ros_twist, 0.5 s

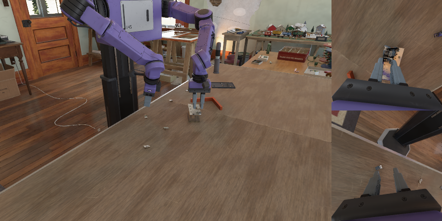R 377 -151 88, -38 9 -92, -67 66 34, 37. L 550 11 71, 0 0 -100, -70 -72 0, 23. Base. Camera 1161 -746 524, -66 60 -45, 67 74 0

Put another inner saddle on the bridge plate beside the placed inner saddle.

right_twist: {linear: {x: 0.002, y: 0.000, z: -0.067}, angular: {x: -0.10, y: -0.60, z: 0.23}}
right_gripper: {position: 0.037}
left_twist: {linear: {x: 0.000, y: 0.000, z: 0.000}, angular: {x: 0.00, y: 0.00, z: 0.00}}
left_gripper: {position: 0.000}
cmd_vel: {linear: {x: 0.000, y: 0.000}, angular: {z: 0.000}}
